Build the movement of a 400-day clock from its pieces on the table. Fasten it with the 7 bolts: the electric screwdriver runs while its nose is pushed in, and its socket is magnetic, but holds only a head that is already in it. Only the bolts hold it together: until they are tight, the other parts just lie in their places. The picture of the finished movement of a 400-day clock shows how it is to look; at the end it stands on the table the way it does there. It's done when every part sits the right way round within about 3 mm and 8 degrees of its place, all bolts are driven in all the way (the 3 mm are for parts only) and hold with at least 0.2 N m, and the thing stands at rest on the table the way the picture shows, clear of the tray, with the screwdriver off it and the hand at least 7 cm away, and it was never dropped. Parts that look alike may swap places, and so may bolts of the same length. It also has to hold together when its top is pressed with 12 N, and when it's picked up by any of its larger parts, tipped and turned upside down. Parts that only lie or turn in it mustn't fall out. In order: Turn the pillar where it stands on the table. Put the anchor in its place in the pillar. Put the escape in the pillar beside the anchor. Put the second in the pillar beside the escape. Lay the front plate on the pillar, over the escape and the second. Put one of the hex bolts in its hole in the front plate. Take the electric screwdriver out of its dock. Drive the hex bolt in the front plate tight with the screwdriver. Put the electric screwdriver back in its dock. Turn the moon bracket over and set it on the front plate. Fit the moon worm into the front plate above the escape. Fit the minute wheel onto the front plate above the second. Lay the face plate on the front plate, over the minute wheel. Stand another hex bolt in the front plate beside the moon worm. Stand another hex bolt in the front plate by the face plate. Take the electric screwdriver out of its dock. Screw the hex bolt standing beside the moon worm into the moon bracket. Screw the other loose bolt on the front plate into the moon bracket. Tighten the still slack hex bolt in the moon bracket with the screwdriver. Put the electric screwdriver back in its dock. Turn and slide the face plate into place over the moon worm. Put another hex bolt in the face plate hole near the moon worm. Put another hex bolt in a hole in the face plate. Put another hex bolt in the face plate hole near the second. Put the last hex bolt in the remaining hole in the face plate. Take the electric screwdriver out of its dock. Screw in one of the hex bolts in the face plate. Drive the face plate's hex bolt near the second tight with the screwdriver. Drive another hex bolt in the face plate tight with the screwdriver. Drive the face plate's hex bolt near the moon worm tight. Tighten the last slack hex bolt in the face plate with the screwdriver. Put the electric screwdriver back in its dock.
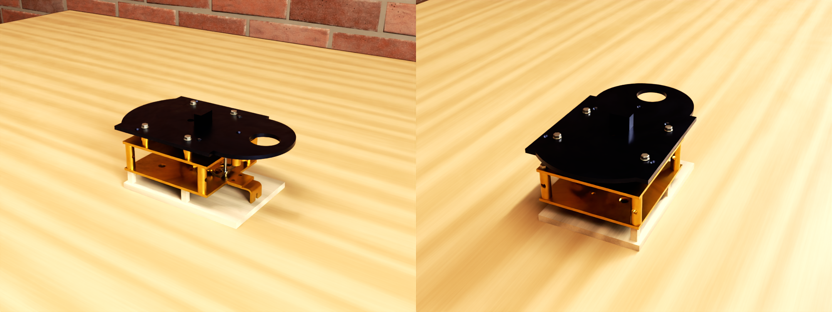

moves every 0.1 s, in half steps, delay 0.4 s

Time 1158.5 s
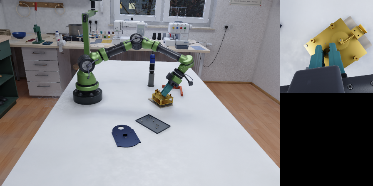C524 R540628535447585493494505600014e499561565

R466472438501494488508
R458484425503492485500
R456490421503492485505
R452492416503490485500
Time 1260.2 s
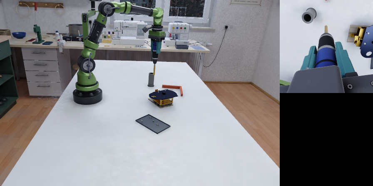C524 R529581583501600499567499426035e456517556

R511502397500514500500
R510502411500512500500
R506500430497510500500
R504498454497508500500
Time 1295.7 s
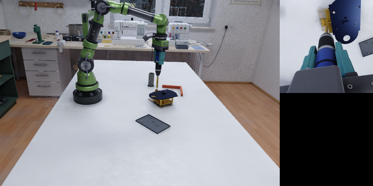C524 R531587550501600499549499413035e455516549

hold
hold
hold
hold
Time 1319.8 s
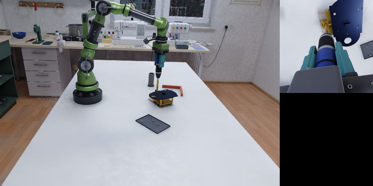C524 R532591550501600500549500413035e456517549

hold
hold
hold
hold
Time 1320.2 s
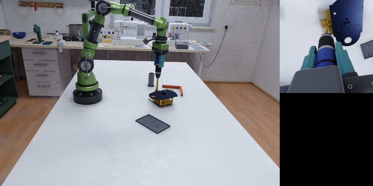C524 R531591550501600500549500413035e456517549

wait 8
R500500500
R500504500
R500508500
hold
hold
R500498500
hold
hold
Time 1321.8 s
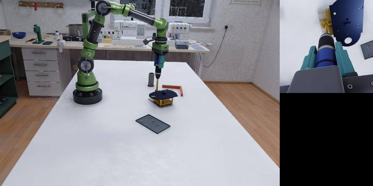C524 R531592550501600500549500413035e456517549

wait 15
R498498499
hold
hold
hold
hold
hold
hold
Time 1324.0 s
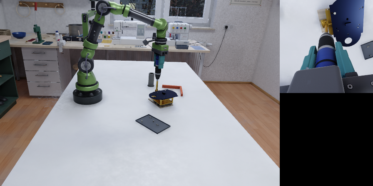C524 R531592550501600500549500413035e456517549

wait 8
R500500500
R500506500
R500512500
R500512500
hold
hold
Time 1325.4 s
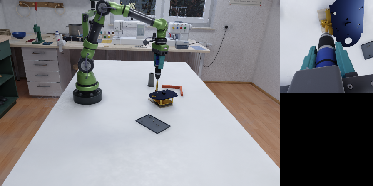C524 R531593550501600500549500413035e456517549

hold
hold
hold
hold
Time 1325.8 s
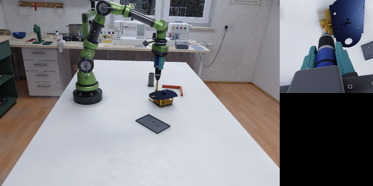C524 R531594550501600500549500413035e456517549

hold
hold
hold
hold
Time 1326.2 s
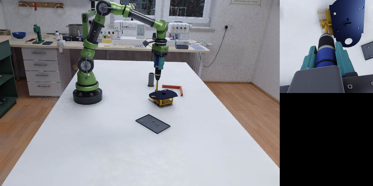C524 R531594550501600500549500413035e456517549

hold
hold
hold
hold
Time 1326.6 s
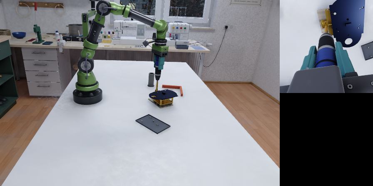C524 R531594550501600500549500413035e456517549

hold
hold
hold
hold
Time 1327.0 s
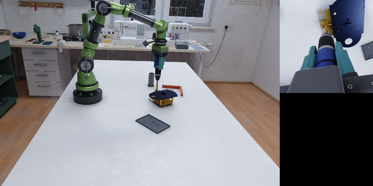C524 R531594550501600500549500413035e456517549

hold
hold
hold
hold
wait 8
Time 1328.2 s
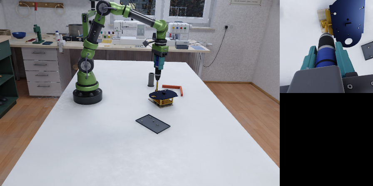C524 R531594550501600500549500413035e456517549

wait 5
R500504500
R500500500500496500500
R497498500501494498500
R494500498504492495500
R489500495504494491500
